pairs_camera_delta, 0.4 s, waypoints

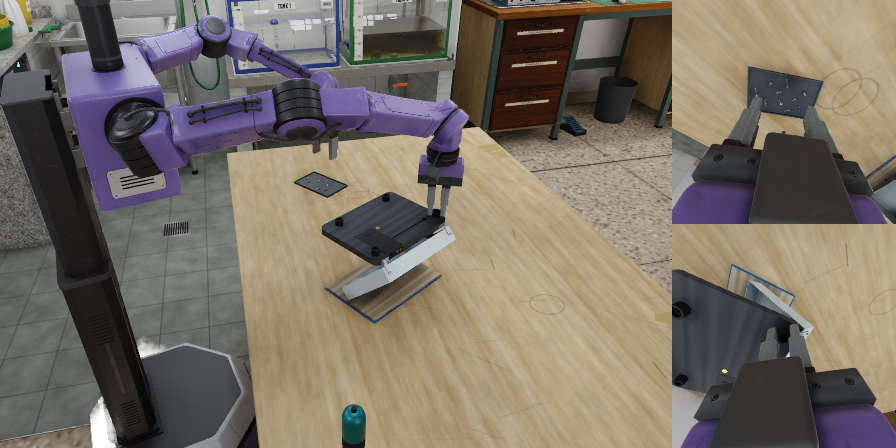R 230 -36 1212, 1 84 55, 98 9 -16, 17. L -35 -226 1665, 1 84 55, 75 35 -56, 60. Base. Camera 827, -1 -84 -55

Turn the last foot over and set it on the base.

R: position x=+0 y=+4 z=+3 grip=-6 | base forward=+0 left=+0 turn_left=+0.0
